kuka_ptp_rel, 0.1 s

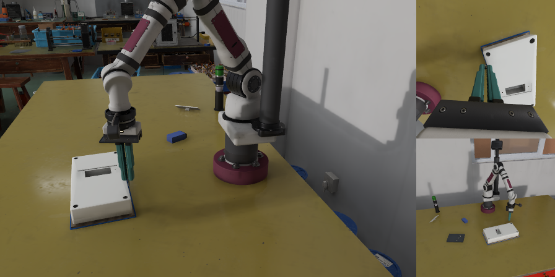R joints -21 27 113 -13 47 116, 339 131 863, -1 -1 -100, 96 -29 0, 5. Camera 314 918 1303, -20 -89 -41, -97 22 0

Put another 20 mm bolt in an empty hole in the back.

PTP_REL {A1 -0.32, A2 0.60, A3 -0.62, A4 0.00, A5 0.03, A6 0.30}
GRIP(0.0)
